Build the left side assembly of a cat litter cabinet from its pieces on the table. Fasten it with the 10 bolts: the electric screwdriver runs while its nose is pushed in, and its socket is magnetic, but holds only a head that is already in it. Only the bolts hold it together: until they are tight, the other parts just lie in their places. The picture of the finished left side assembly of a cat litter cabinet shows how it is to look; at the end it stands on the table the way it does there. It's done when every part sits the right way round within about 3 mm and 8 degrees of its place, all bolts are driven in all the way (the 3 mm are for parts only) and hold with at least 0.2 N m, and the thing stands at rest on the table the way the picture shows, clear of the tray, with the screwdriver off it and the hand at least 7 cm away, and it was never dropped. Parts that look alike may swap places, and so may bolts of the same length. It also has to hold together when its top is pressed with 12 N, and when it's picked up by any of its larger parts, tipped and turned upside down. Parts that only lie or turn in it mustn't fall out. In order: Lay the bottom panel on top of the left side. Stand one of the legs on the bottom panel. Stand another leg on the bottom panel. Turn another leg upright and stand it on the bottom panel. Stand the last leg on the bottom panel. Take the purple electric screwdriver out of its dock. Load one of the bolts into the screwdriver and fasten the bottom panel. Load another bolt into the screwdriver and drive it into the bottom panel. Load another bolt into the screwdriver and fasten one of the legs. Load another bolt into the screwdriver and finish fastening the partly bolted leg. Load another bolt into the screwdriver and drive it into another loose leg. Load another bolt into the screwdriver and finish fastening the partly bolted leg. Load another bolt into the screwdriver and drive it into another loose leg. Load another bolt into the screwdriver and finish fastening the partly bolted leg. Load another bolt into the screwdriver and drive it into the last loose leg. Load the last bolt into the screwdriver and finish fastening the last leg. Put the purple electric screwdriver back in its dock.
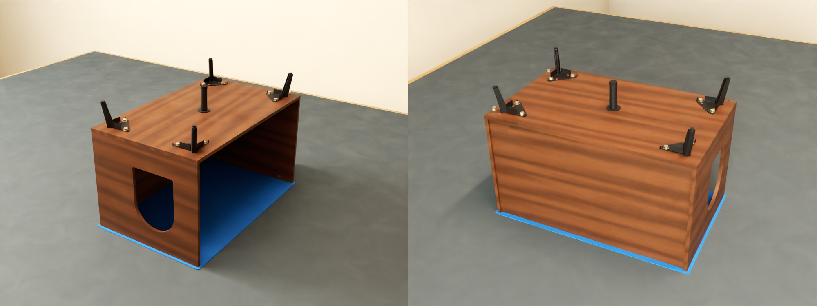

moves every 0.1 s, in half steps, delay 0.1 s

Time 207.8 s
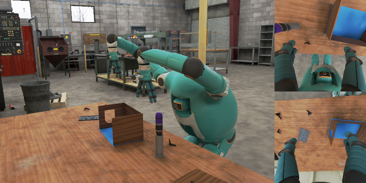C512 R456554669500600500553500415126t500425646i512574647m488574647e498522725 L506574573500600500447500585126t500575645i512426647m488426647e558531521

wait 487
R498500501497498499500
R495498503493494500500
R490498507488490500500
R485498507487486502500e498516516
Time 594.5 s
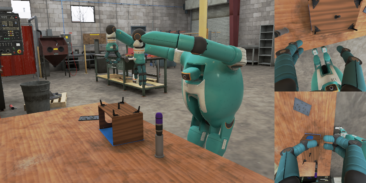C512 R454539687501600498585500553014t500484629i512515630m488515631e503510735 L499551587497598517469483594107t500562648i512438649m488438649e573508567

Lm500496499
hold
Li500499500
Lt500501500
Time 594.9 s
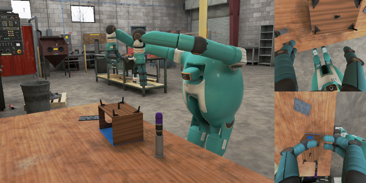C512 R454539687501600498585500553014t500484629i512515630m488515631e503510735 L499551587497598517469483594126t500574645i512426646m488426647e573508567

hold
L500500500
Lt500499500i500501500
L505502492499492498500t500490500i500510500m500509500
L510504482497480495500t500488500i500512500m500512500
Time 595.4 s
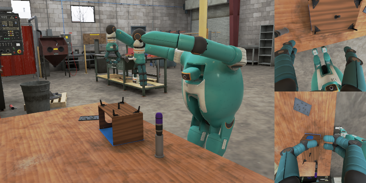C512 R454539687501600498585500553014t500484629i512515630m488515631e503510735 L499551587497598517469483593126t500574645i512427647m488427647e573508567

L517506463496462491500t500489500i500511500m500511500
L522508445495442489500t500492500i500511500m500510500
L526512433492430488500t500493500i500511500m500510500
L526514430491426489500t500494500i500511500m500510500
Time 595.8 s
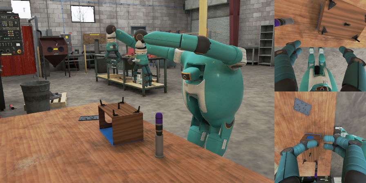C512 R454539687501600498585500553014t500484629i512515630m488515631e503510735 L503553577499599513439489578101t500560646i512442647m488442647e576508563

L526514430491424489500t500494500i500511500m500510500
L528516429491422489500t500494500i500511500m500510500
L528516429489422490500t500493500i500511500m500510500
L528514429490422492500t500492500i500511500m500511500
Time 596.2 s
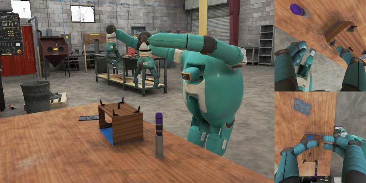C512 R454539687501600498585500553014t500484629i512515630m488515631e503510735 L509557562501600506405499533081t500553646i512456647m488454647e582507557

L529512431488422493500t500491500i500505500m500511500
L530512433488422496500t500491500i500505500m500505500
L530518435488426496500t500491500i500504500m500505500
L528528437489432498500t500490500
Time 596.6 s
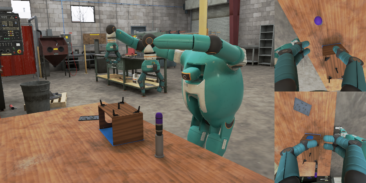C512 R454539687501600498585500553014t500484629i512515630m488515631e503510735 L515559547503600499403503475062t500542646i512464647m488464647e587507552

L521546441492450498500t500496499i500505499m500506499
L512566449496476501500t500485497i500514497m500514497
L505568461498492501500t500476493i500520495m500520495
L504552473t500500501i500497501m500496501
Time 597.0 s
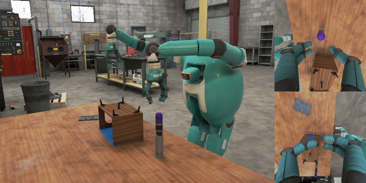C512 R454539687501600498585500553014t500484629i512515630m488515631e503510735 L519571535505600496415502448039t500530644i512474645m488474645e590511548

L503528486m500489502
L504512495t500513503
L500502500
Lm500498500
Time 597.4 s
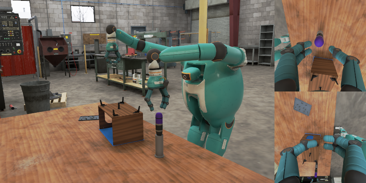C512 R454539687501600498585500553014t500484629i512515630m488515631e503510735 L520576532505600496415502447047t500533646i512469647m488468647e591515546

Lt500501500
Li500499500
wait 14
L500502500
L503516501
L506534501
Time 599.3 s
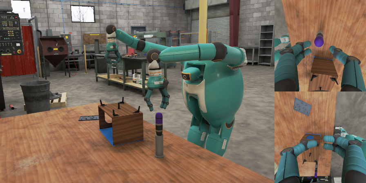C512 R454539687501600498585500553014t500484629i512515630m488515631e503510735 L520577533505600496415502448050t500534645i512467647m488467647e591515546

L506550498499500498500e503514493
L505558497
L503560498
L502556496
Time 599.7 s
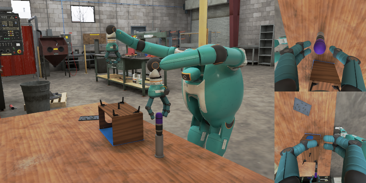C512 R454539687501600498585500553014t500484629i512515630m488515631e502511735 L521588532506600495415502448050t500534645i512467647m488467647e591519545

L503558498
L503558498
L503554498
L502548499
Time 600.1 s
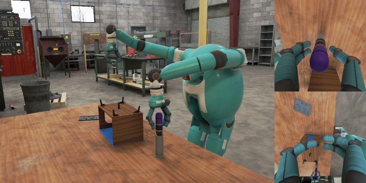C512 R454539687501600498585500553014t500484629i512515630m488515631e502510735 L521600532506600495415502447050t500534645i512467647m488467647e591525544

L501534502
L501520502
L502512499
L501512497
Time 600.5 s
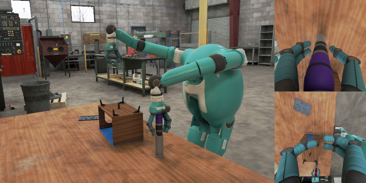C512 R454539687501600498585500553014t500484629i512515630m488515631e502510735 L522606532505600495415502448050t500534645i512467647m488467647e590529545

hold
hold
hold
hold
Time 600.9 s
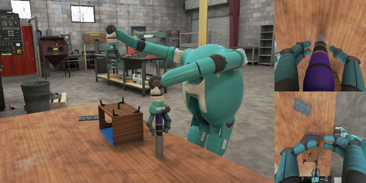C512 R454539687501600498585500553014t500484629i512515630m488515631e502510735 L521607532505600495415502448050t500534645i512467647m488467647e590529545

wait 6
Lt500499500i500501500m500501500
L503508498t500491500i500510500m500509500
L502502499i500509500m500508500
L502502499t500495500i500505500m500505500
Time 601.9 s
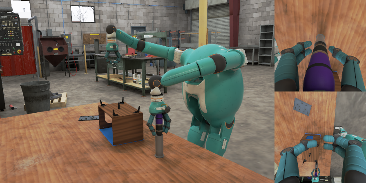C512 R454539687501600498585500553014t500484629i512515630m488515631e502510735 L522606532505600495415502448041t500529646i512472647m488471647e590529545

L502502499t500495500i500506500m500505500
Lt500495500i500506500m500505500
Lt500495500m500505500
Lt500501500i500506500m500505500
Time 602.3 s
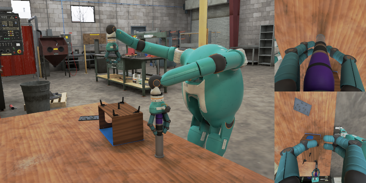C512 R454539687501600498585500553014t500484629i512515630m488515631e502510735 L522606532505600495415502448028t500524646i512479647m488477647e590529545

Lt500501500i500506500m500505500
Li500506500m500500499
Lt500491497i500505498m500505498
Lt500478492i500514494m500515495
Lt500468484i500522489m500524490
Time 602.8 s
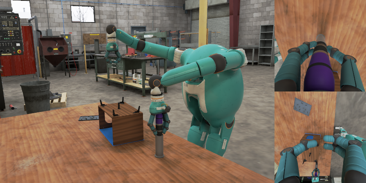C512 R454538687501600498585501553014t500484629i512515630m488515631e503510736 L522606532505600495415502448026t500524646i512483647m488479646e590529545

Lt500467483i500524488m500525489
Lm500526489
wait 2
L501500502
L501492502501500502500
L501480502505500504500
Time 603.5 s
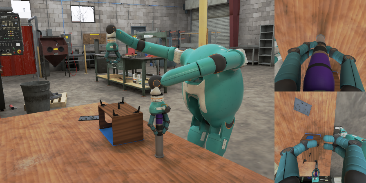C512 R454539687501600498585500553014t500484629i512515630m488515631e502510735 L522606532505600495415502447021t500521645i512485646m488481646e590529545

L502470499506500506500
L501464497504500507500
L502460499505500504500
L500454500504500502500
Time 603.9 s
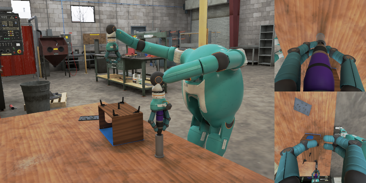C512 R454538687501600498585501553014t500484629i512515630m488515631e503510736 L522601531502600498415500447021t500521645i512485646m488481646e593527542

L500442500
L498434501
L501430502
L501428502
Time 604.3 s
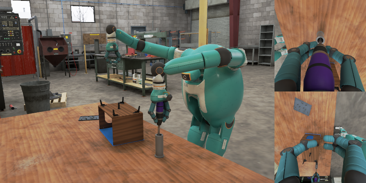C512 R454538687501600498585500553014t500484629i512515630m488515631e503510736 L522590531501600500415500447021t500521645i512485646m488481646e595521542

L498428501
L498430501
L498444501
L499458498
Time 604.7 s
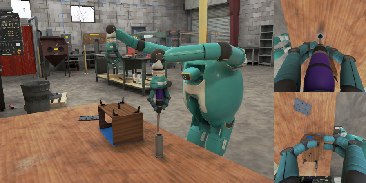C512 R454539687501600498585500553014t500484629i512515630m488515631e502510735 L522575532501600500415500448021t500521645i512485646m488481646e595514543

L499478498
L500492500
hold
hold
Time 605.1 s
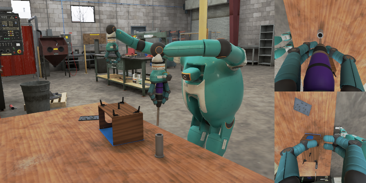C512 R454539687501600498585500553014t500484629i512515630m488515631e502510735 L522569532501600500415501448021t500521645i512485646m488481646e595512543

hold
hold
hold
L500498500
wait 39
Li500523489
B502498500
B507493500
B513486500
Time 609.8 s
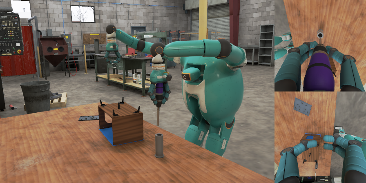C512 R454538687501600498585500553014t500484629i512515630m488515631e502510736 L522569532501600500415500448021t500521645i512485646m488481646e595512544

L494500502500500500500 B518480500
B523475500
B527471499
B529468499
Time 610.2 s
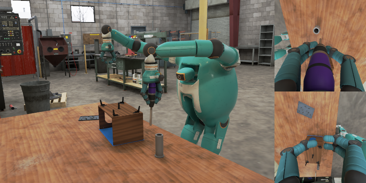C512 R443539690501600498585500553014t500484629i512515630m488515631e492510738 L511569534500600500415500448021t500521645i512485646m488481646e585512546

B531466500
B532464500
B533464500
B532465500
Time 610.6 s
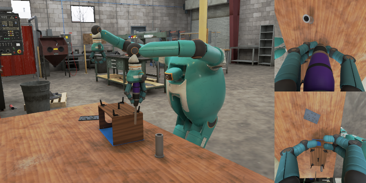C512 R424539695501600498585500553014t500484629i512515630m488515631e473510744 L492569540500600500415500448021t500521645i512485646m488481646e566512552

B530468500
B526471499
B522475499
B518480500
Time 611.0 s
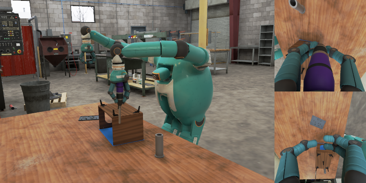C512 R405539701501600498585500552014t500484629i512515630m488515631e455510749 L473570545501600500415500448021t500521645i512485646m488481646e547512557

B513486500
B508492500
hold
hold
